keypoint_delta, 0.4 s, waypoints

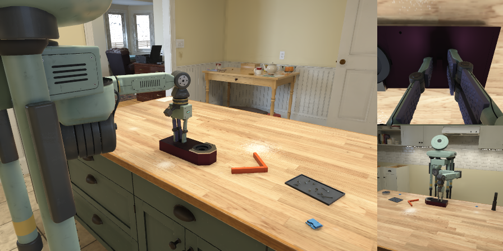R -36 398 1022, 0 100 0, -74 0 68, 22. Base. Camera 1222, 0 32 95, 100 1 0

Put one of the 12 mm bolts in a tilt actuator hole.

R517472489518499494487499513 B500500500
